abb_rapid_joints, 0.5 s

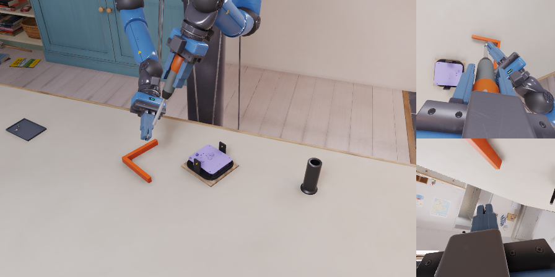R joints -37 -5 81 -55 -20 -148, 514 31 120, 86 28 -43, -48 75 -45, 2. L joints -7 1 125 18 -104 -12, 467 105 291, 31 -33 -89, -47 -87 16, 37. Torso joints 791. Base. Camera 1295 471 807, -74 -24 -62, -31 95 0
T_ROB_R: MoveAbsJ [-37.0,-5.2,80.8,-55.4,-20.3,-148.3], vmax, fine, tool0;
T_ROB_R: g_MoveTo 1.9;
T_ROB_L: MoveAbsJ [-6.6,0.7,125.4,17.7,-104.2,-12.1], vmax, fine, tool0;
T_ROB_L: g_MoveTo 36.8;
Set_torso [790.9];
Set_base [0.0,0.0,0.0];

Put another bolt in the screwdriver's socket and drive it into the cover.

T_ROB_R: MoveAbsJ [-37.1,-5.3,80.8,-55.5,-20.3,-148.2], vmax, fine, tool0;
T_ROB_R: g_MoveTo 2.8;
T_ROB_L: MoveAbsJ [-7.5,0.3,122.9,17.2,-101.1,-12.3], vmax, fine, tool0;
T_ROB_L: g_MoveTo 26.9;
